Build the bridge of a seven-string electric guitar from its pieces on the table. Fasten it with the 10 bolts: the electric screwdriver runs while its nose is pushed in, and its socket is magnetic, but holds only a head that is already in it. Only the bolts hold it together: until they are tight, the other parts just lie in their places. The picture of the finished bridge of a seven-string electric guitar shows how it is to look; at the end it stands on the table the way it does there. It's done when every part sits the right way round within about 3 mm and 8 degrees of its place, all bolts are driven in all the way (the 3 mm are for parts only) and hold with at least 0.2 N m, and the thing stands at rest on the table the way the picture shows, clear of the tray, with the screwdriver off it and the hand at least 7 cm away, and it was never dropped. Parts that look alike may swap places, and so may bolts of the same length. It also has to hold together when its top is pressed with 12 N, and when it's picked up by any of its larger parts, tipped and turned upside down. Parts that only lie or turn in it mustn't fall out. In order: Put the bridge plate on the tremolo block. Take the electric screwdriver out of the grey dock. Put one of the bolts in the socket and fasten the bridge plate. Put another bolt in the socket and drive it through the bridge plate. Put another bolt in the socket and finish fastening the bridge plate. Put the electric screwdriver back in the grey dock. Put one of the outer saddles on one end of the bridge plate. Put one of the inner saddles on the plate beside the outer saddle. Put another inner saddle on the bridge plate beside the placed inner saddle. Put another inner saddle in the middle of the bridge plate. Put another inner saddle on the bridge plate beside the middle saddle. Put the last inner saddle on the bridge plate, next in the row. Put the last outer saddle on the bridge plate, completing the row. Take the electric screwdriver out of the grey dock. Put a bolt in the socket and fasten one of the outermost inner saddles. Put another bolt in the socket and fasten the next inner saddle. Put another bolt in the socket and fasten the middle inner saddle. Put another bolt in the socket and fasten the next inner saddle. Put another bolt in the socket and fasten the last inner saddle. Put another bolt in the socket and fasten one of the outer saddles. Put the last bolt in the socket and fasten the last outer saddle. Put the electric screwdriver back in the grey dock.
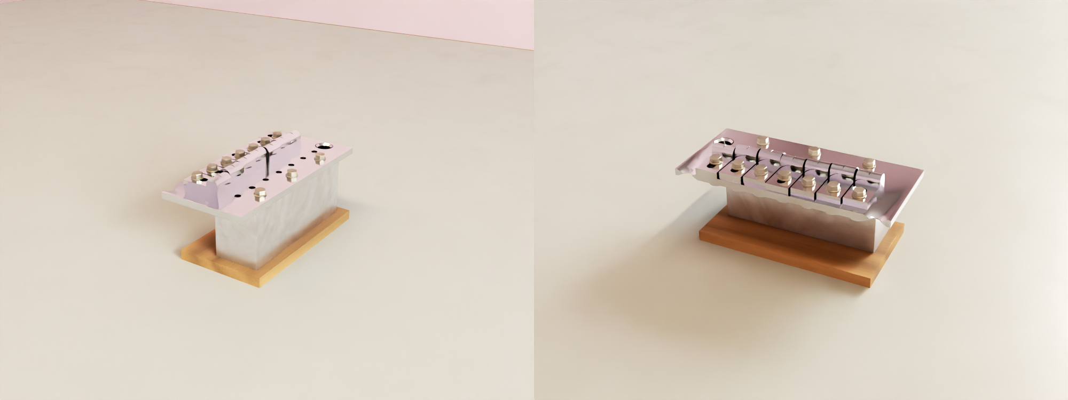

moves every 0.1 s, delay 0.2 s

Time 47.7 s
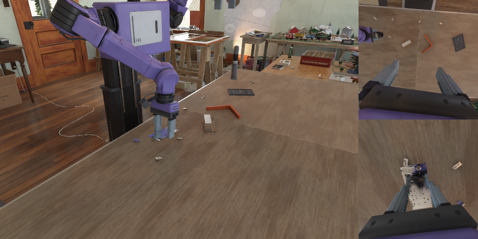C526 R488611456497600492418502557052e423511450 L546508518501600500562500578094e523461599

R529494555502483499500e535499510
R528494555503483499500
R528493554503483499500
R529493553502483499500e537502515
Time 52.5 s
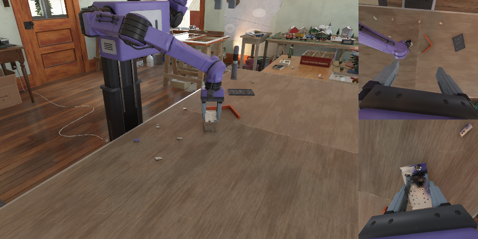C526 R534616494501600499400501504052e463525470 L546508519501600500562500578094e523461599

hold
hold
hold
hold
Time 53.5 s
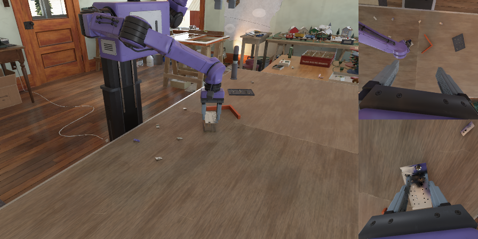C526 R534617494501600498400501504052e463526470 L546508518501600500562500578094e523461599

R500502502
R500502501
R500503501
R500503500
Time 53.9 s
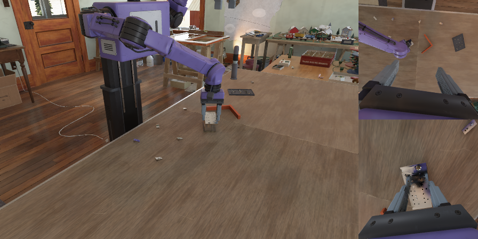C526 R534618495501600499400501503052e464526470 L546508518501600500562500578094e523461599

R500499500
hold
hold
hold
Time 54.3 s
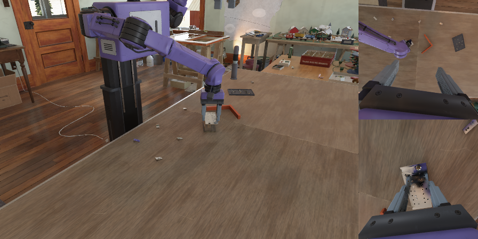C526 R534618495501600499400501503052e464526470 L546508519501600500562500578094e523461599

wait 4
R499500501
R499501502
R499502502
R499502502
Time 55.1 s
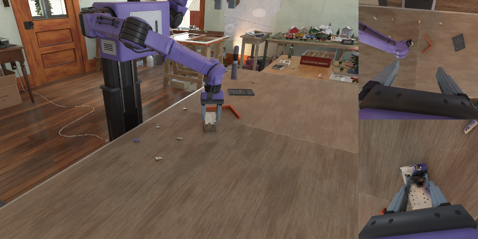C526 R534618495501600499400501503052e464526470 L546508518501600500562500578094e523461599

hold
hold
R500500501
hold
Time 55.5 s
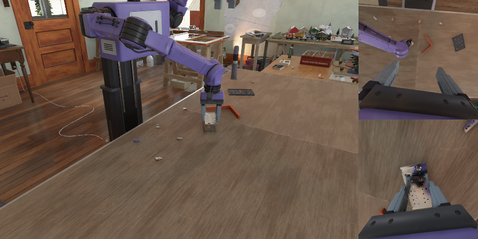C526 R534618495501600499400501503052e464526470 L546508518501600500562500578094e523461599

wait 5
Re513473515
Le500500500
Re509482511
Le499506499
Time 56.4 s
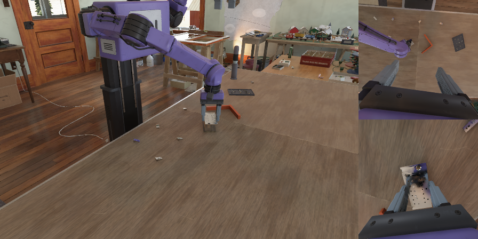C526 R534618495501600499400501503052e465524472 L546508518501600500563499578094e523460599

Re502498502
hold
hold
hold
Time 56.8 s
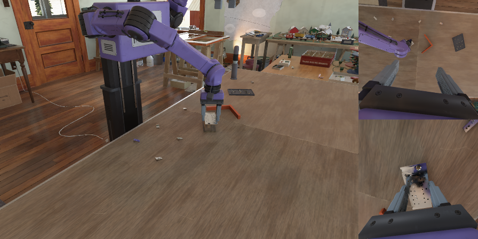C526 R534618495501600499400501503052e467519474 L546508518501600500562500578094e523461599

hold
hold
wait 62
R500501500500500500514
hold
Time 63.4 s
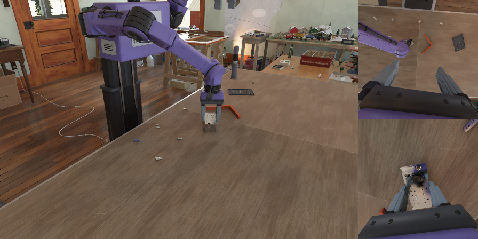C526 R534618495501600499400501503052e467519474 L546508518501600500562500578094e523461599

hold
hold
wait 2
R500498500
R500488500
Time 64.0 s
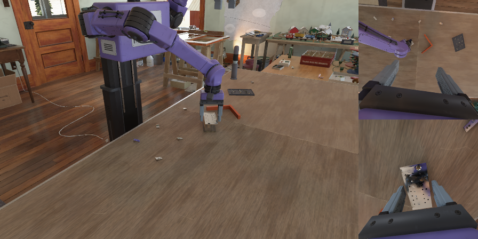C526 R534619495501600499400501503066e467520474 L546508518501600500562500578094e523461599

R497478502
R487475512
R475479522e490474494
R469486528
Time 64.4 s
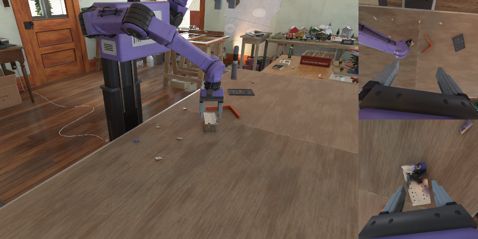C526 R533614496501600499400501503066e466517474 L546508518501600500562500578094e523461599

R469491526
R475495522
R481497516
R489498509
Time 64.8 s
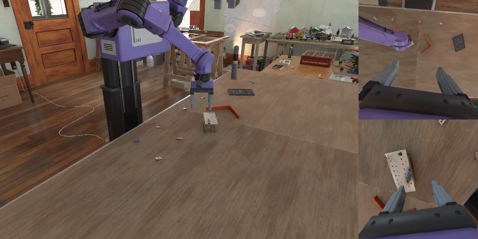C526 R521609506502600499400502503066e463506472 L546508519501600500562500578094e523461599

hold
R499500501
hold
hold
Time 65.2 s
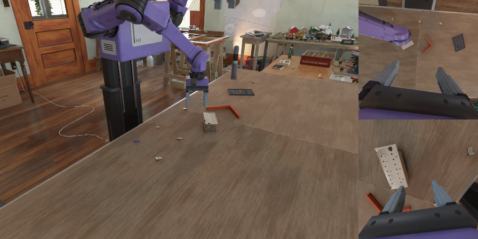C526 R519608508501600499400501503066e462504473 L546508518501600500562500578094e523461599

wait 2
B500500501
R501500501 L501500502 B500500506
R503500503500499500500 L503500505500499500500 B500500513
R506500507500498500500e505505503 L505500510500497500500 B500500520
R508500511499497500500 L507500514500496500500 B500500527
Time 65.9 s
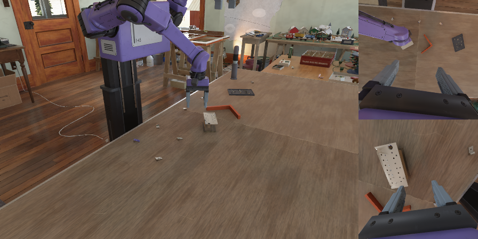C526 R520608509501600500400501502066e463504473 L547508520501600500562499579094e523461600

R509500512499496500500 L507500515500496500500 B500500534
R508500512500496500500 L507500515500497500500 B500500540
R508499511500496500500 L505500515500497500500 B500500546
R506499512500497500500 L504499514500497500500 B500500552
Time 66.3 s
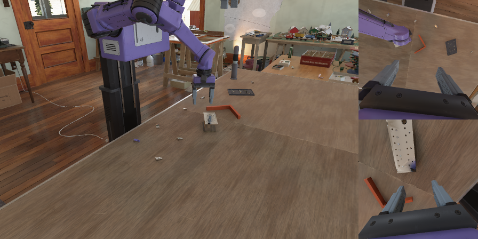C526 R528608520501600499401501489066e473506477 L554508534501600500551499586094e521460610

R506499511500497500500 L504499514500496500500 B501500557
R505500511500497500500 L503499514 B501500562
R504500510500497500500 L503500513500497500500 B501500567
R503500511500497500500 L501500512500497500500 B500500572
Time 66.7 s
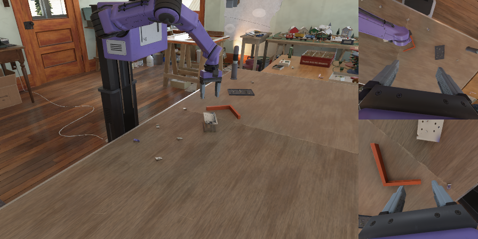C526 R538608540501600499405501470066e490507487 L560508559501600500532500595094e515459626

R502500510500497500500 L500500512500497500500 B500500575
R501500509 L499499511500498500500 B501500578
R501499507500498499500 L499499509500498500500 B501500580
R500500506 L499500506 B501500583
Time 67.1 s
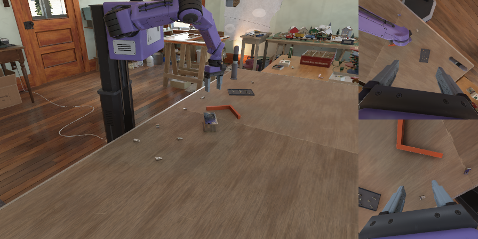C526 R545608570501600500417501444066e514508509 L561508595501600500504500600094e497459650

R500500505 L498500505 B501500584
R499499504500499500500 L498500504500499500500 B501500585
R499499503e501504500 L498499504 B500500585
B500500585
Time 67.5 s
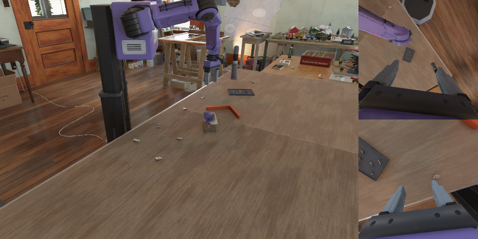C526 R544608600502600500435501424066e529509532 L553508628501600500478500597094e477459664

B501500584
R500500499 L500500498 B501499583
R501500498 L502500497 B501499581
R501500497 L502500496 B501499577
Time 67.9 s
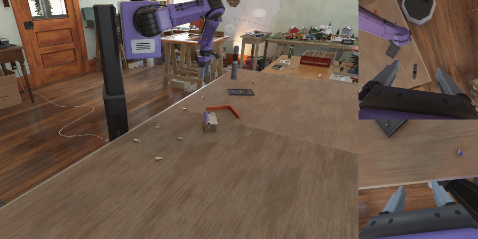C526 R535608626501600500457501410066e538509556 L536508656501600501453500588094e454459671

R502500495500501500500 L503499495500501500500 B501499574
R503500494500502500500 L504500494500502500500e505503500 B501499571
R504500494 L505500494 B501499566
R505500494500502500500 L507500494500502500500 B500499561
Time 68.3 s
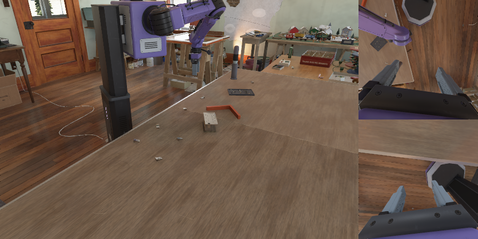C526 R524608644501600501475501403066e541509574 L520508673501600501437500578094e439459672

R506500493500502500500 L508500493500502500500 B500499556
R507499492500503500500 L509500492501503500500 B501499551
R508499491500503500500 L510500492501503500500 B501499545
R508500492500503500500 L512500493500503500500 B501499539
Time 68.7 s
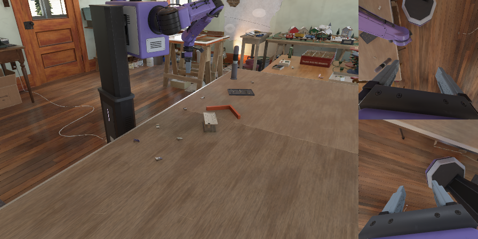C526 R512608657501600501491501400066e541508595 L503508685501600501425500566094e421459670

R509500491500503500500 L512500492500503500500 B501499532
R510500491500504500500 L513500492500504500500 B501499525
R510500490500504500500 L514499492500504500500 B500499519
R510500490500504500500 L514500491500504500500 B500499512
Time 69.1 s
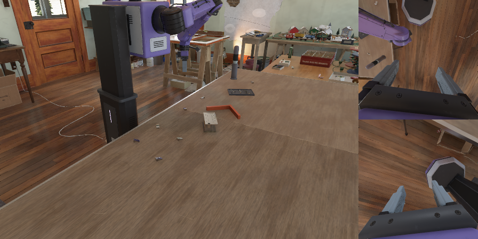C526 R508608662501600501497501400066e542507603 L497508689500600501421500562094e416460667

R511500490500503500500 L514500491500503500500 B501499504
R511500491500503500500 L514500491500503500500 B509499500
R510500492500503500500 L513500493500503500500 B522499500
R507501497 B536499505
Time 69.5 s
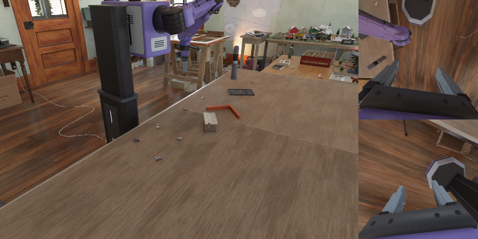C526 R511608660502600501494501400066e544505602 L501508687501600501423500564094e420460667

R502503504499500501500 L504503506499500500500e498502504 B547500511
R498502508499499501500 L497503510499498500500 B555501512
R495501507 L494501508 B559501510
R497500502500499500500 B558501508
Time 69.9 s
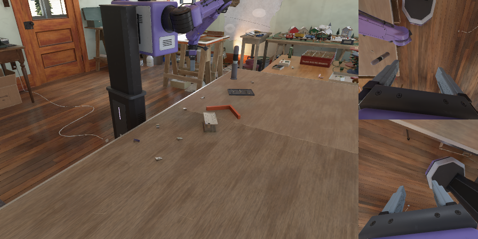C526 R525608673501600501492501400066e558505615 L516508701500600501424500565094e434461682

L500499497 B552501507
R501499497 L501499496501501500500 B543502507
L500499496 B530502506
R498498498500501499500 B515501503
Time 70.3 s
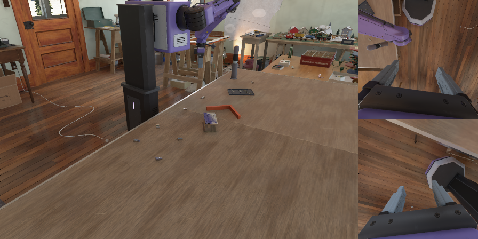C526 R540609691500600501494501400066e572505633 L530509719500600501423500564094e448461698

R499498495500502499500e504501497 L499497495500501499500 B504501495
R504498490501503499500 L505497490500503500500 B499501481
R513499485501505500500 L517498485500505500500 B499501464
R521501480500507501500 L528501481500507501500 B500501448
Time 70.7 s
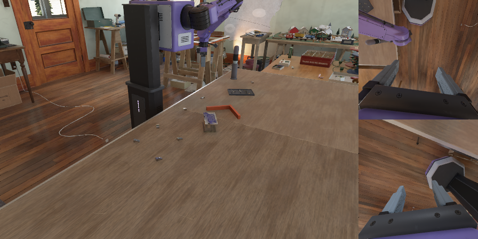C526 R542608692502600501491501400066e576505634 L533508720501600501425500566094e453460701

R523501478500508501500 L532502480500507500500 B500501438
R518500479500507500500 L526501480500507500500 B500501431
R510499482500505500500 L515499482500505499500 B500501429
R504498488500503500500 L506498487501504499500 B499501430
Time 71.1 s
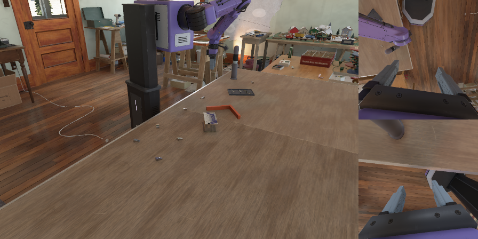C526 R562609670501600501465501406066e581502608 L561509700500600500445500583094e476462698

B499501435
R499500502 L498500502500500500500 B500501443
R497501510500498500500 L495500511499497500500 B500501455
R495501517500495500500e498507512 L490500519499495500500e489499513 B500501470
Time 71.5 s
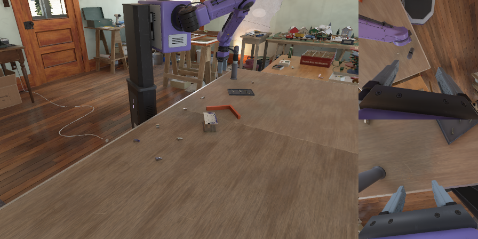C526 R571608647501600501446501416066e578501584 L576508676501600501465499594094e494463693

R492500523499493500500 L485500526500494500500 B500501486
R490499527499493499500 L482499529500493500500
R490499526500494499500 L484499527500493500500
R493499519500495500500 L489500519500495500500
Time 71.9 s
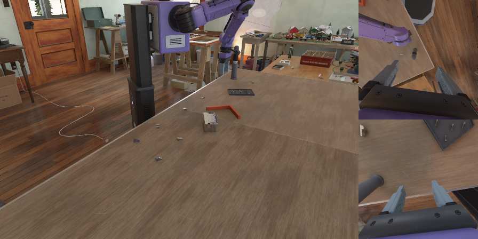C526 R571608647501600500446501416066e576503581 L576508676501600501465499594094e496462695

R497500510 L494500509500497500500
L498500503
R500500500
hold
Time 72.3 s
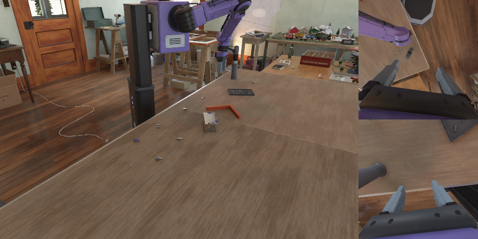C526 R569608654501600500451501413066e574505588 L572508683501600500460500591094e490461699

hold
hold
hold
hold
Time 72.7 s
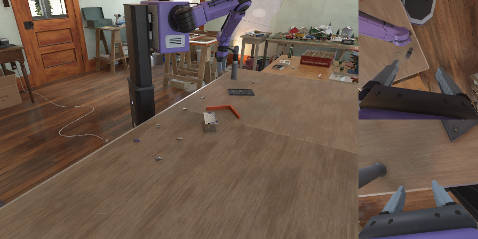C526 R569608654501600500451501413066e574504588 L572508683501600500459500591094e490461699

B500500500
hold
hold
hold
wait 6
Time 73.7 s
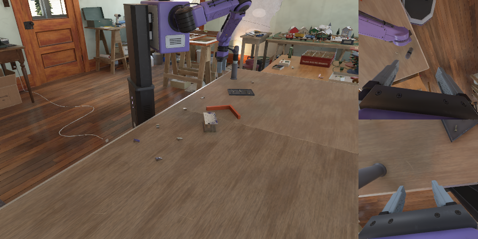C526 R569608654501600500451501413066e574504588 L572508683501600501459500591094e490461699

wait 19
R502495501500498500500 L500504503500501501500
R505486503500494499500 L499512509499503503500
R510473507501489498500 L498522517498505505500
R514463511501485497500 L498531525498507507500
R517455513501482497500 L497538531498508506500
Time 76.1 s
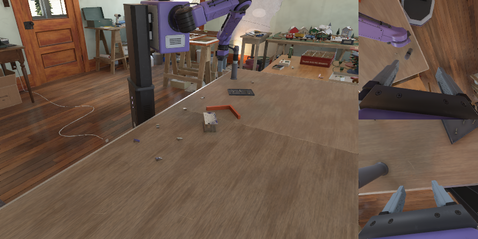C526 R570604655502600501456502410066e574502587 L572512686498600500462500593094e491462701

R517450514501481497500e498486490 L498542534497507505500
R516448513501482498500 L499543535497505502500
R515448513500484498500 L500543535e502518528
R517450514499484499495 L500543535499500499500
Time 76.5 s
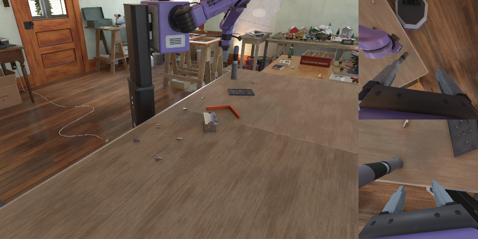C526 R576586659505600503478504403066e573497583 L571526698491600496471501596094e493467710

R520453517499485500500 L499543535499497497500
R525460521499486501500 L499542535500494496500
R529468525498487502500e497510521 L499541534502491495500
R530480525498488503500 L500537530503490496500
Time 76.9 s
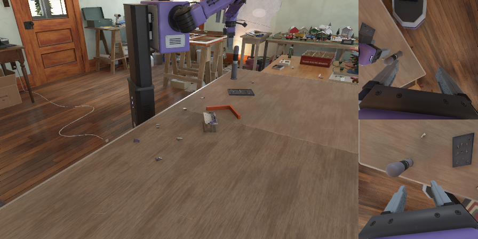C526 R584569665505600503497504400061e571494584 L571542711494600495468503595094e492473719

R528491523498490503500 L501532527504490496500
R521502516499493502500 L501526522504491497500e499508509
R511510508500496501500 L500520518504492498500
R504512501 L500512511
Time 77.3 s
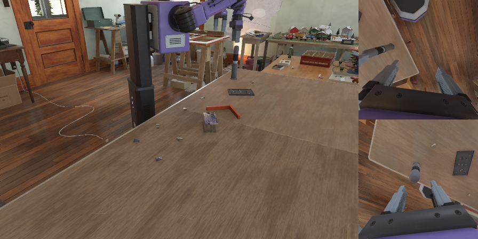C526 R593564673501600501510501400061e571499592 L571554720498600498458501591094e492476723

R500508499 L500506505501497499500
hold
hold
R500500500
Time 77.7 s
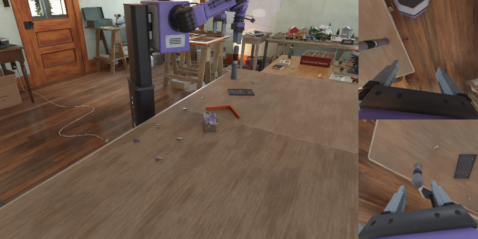C526 R595567674500600501512501401061e570502595 L571558724500600500452500588094e492478724

hold
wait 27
R500502500
R501508502
R501516502500500500490
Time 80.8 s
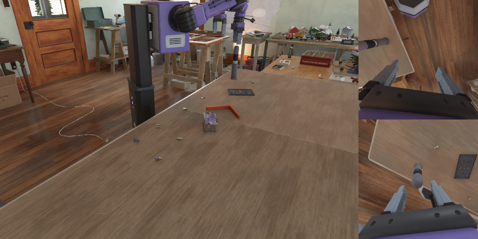C526 R595567674501600502512502401061e570502595 L571558724500600500452500588094e492478724

R501525502
R500531501
R501534499
R501535499e504519502
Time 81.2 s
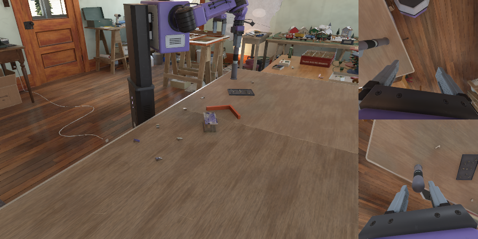C526 R595575675501600501512501401051e571506597 L571558724500600500452500588094e492478724

R501534499
R501529500
R501518500
hold
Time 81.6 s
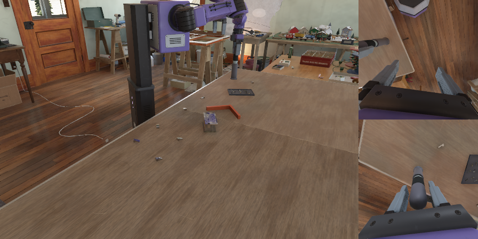C526 R595587675500600501512501401051e572512598 L571558724500600500452500588094e492477724

R500501500 L499499500
hold
hold
hold
